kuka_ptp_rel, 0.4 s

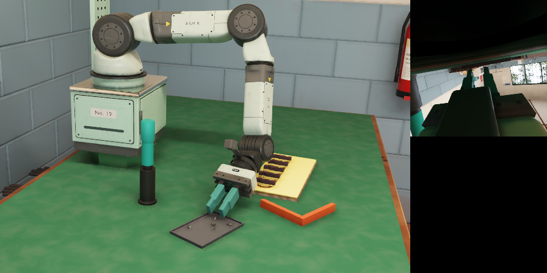R joints -5 78 -21 99 -65 47 -13, 367 -321 28, -26 -87 -42, 96 -29 0, 23. Camera 577 -1385 552, -21 93 -31, 97 24 4

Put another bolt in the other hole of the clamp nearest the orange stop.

PTP_REL {A1 -1.01, A2 1.13, A3 -0.70, A4 0.43, A5 -1.71, A6 -0.81, A7 1.77}
